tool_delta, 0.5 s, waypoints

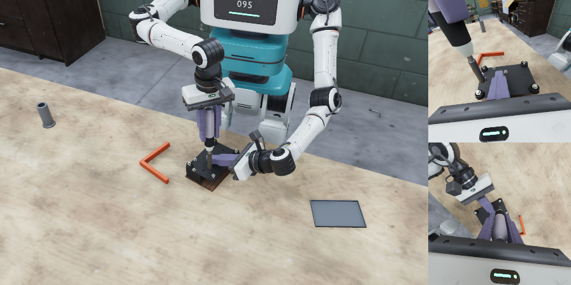R -18 702 780, 0 100 0, -93 0 -37, 30. L -12 852 827, -75 45 48, 54 1 84, 0. Base. Camera 918, 0 68 73, 100 1 0

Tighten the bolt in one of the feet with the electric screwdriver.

R517498503500500500471 L492502503499498499500 B500500500
